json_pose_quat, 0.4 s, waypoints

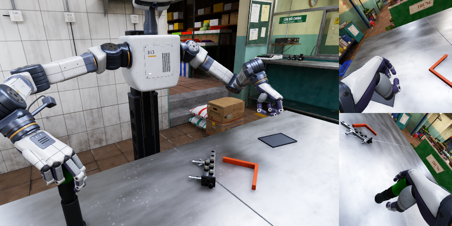R 560 -502 155, -3 4 -100, 77 64 1, 66, tips 15 6 124, 24 88 126, 6 87 125, -10 40 63, -21 39 56. L 575 263 160, 8 -25 -97, -95 -32 0, 4, tips 18 -33 106, 18 -61 108, 6 -43 74, -10 -40 66, -21 -39 59. Camera 1041 -486 474, -81 48 -35, 51 86 -2
{"right": {"position": [0.560, -0.502, 0.155], "rotation": [0.020, -0.422, -0.906, -0.014], "gripper": 0.066, "thumb": [0.015, 0.006, 0.124], "index": [0.024, 0.088, 0.126], "middle": [0.006, 0.087, 0.125], "ring": [-0.010, 0.040, 0.063], "little": [-0.021, 0.039, 0.056]}, "left": {"position": [0.575, 0.263, 0.160], "rotation": [0.077, 0.804, -0.580, 0.107], "gripper": 0.004, "thumb": [0.018, -0.033, 0.106], "index": [0.018, -0.061, 0.108], "middle": [0.006, -0.043, 0.074], "ring": [-0.010, -0.040, 0.066], "little": [-0.021, -0.039, 0.059]}}

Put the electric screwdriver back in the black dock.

{"right": {"position": [0.561, -0.501, 0.199], "middle": [0.006, 0.088, 0.125], "ring": [-0.010, 0.040, 0.066], "little": [-0.021, 0.039, 0.059]}, "left": {"rotation": [0.077, 0.804, -0.580, 0.108], "gripper": 0.003, "thumb": [0.017, -0.034, 0.106], "ring": [-0.010, -0.040, 0.067]}}
